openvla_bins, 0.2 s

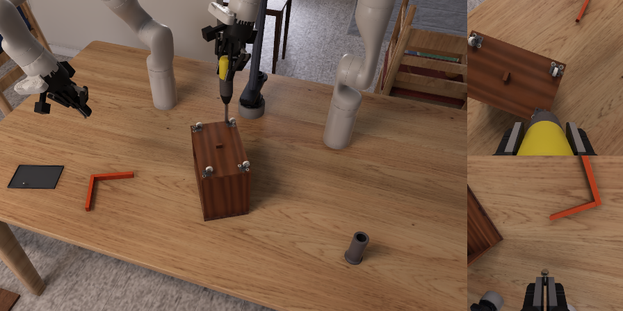R -402 -126 1064, 34 55 76, -91 0 41, 2. L -21 -228 1060, -27 78 57, -53 -61 58, 37. Camera 967, 1 -70 -71

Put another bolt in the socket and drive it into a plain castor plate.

159 119 120 113 108 85 0 129 129 129 128 128 128 76
